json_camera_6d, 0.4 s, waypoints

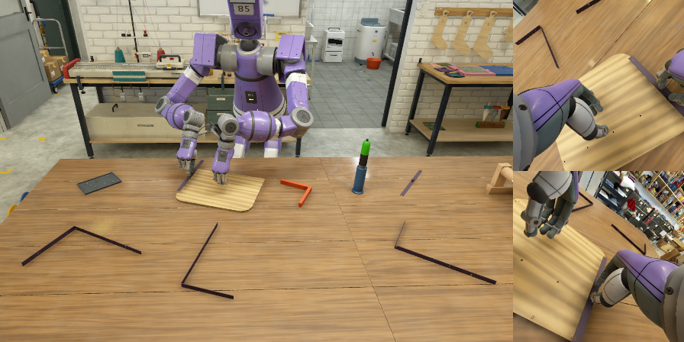R -274 5 1472, -2 87 50, -25 48 -84, 5, tips 15 32 125, 15 61 125, 7 44 64, -10 43 57. L -137 17 1408, 4 52 85, 27 -83 50, 29, tips 15 -25 124, 21 -69 125, 4 -69 126, -12 -70 122. Base. Camera 1547, 2 -86 -50
{"right": {"position": [-0.274, 0.005, 1.472], "rotation": [0.968, 0.143, -0.204, -0.249, 0.479, -0.842], "gripper": 0.005, "thumb": [0.015, 0.032, 0.125], "index": [0.015, 0.061, 0.125], "middle": [0.007, 0.044, 0.064], "ring": [-0.010, 0.043, 0.057]}, "left": {"position": [-0.137, 0.017, 1.408], "rotation": [-0.962, -0.212, 0.173, 0.271, -0.825, 0.496], "gripper": 0.029, "thumb": [0.015, -0.025, 0.124], "index": [0.021, -0.069, 0.125], "middle": [0.004, -0.069, 0.126], "ring": [-0.012, -0.070, 0.122]}, "base": [0.000, 0.000, 0.000]}

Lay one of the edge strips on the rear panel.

{"right": {"position": [-0.273, 0.011, 1.474], "rotation": [0.968, 0.143, -0.204, -0.248, 0.478, -0.843], "gripper": 0.000, "thumb": [0.016, 0.041, 0.122], "index": [0.017, 0.052, 0.123], "middle": [0.006, 0.045, 0.063], "ring": [-0.010, 0.042, 0.056]}, "left": {"position": [-0.137, 0.017, 1.408], "rotation": [-0.962, -0.212, 0.173, 0.271, -0.825, 0.496], "gripper": 0.030, "thumb": [0.015, -0.025, 0.124], "index": [0.021, -0.070, 0.125], "middle": [0.004, -0.069, 0.126], "ring": [-0.012, -0.070, 0.122]}, "base": [0.000, 0.000, 0.000]}
